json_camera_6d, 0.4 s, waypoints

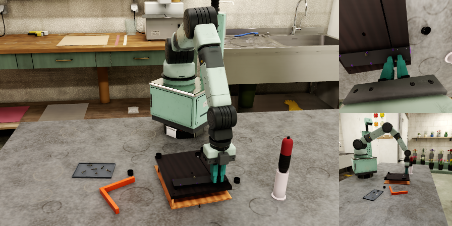R 159 216 1094, 0 91 41, 97 -10 22, 14. Camera 712, 0 -92 -40
{"arm": {"position": [0.159, 0.216, 1.094], "rotation": [-0.245, -0.402, 0.882, 0.970, -0.098, 0.225], "gripper": 0.014}}

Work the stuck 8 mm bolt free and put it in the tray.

{"arm": {"position": [0.160, 0.215, 1.094], "rotation": [-0.245, -0.402, 0.882, 0.969, -0.098, 0.225], "gripper": 0.000}}
